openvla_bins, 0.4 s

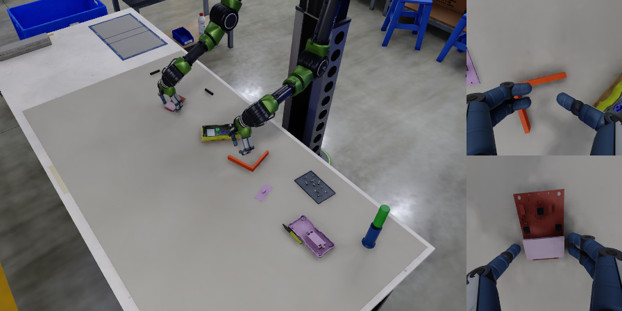R -311 -254 1917, 7 62 78, 81 42 -40, 75, tips 0 -47 146, 12 45 147, -12 46 147. L 24 -26 1614, -12 77 62, -59 -56 58, 34, tips 0 26 130, 12 -25 130, -12 -25 131. Base. Camera 1995, 0 -69 -73

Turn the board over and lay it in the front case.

128 128 128 128 128 128 88 128 139 128 128 118 128 128 120 127 128 128 128 128 128 128 69 128 128 128 128 128 128 128 128 128 128 128 128
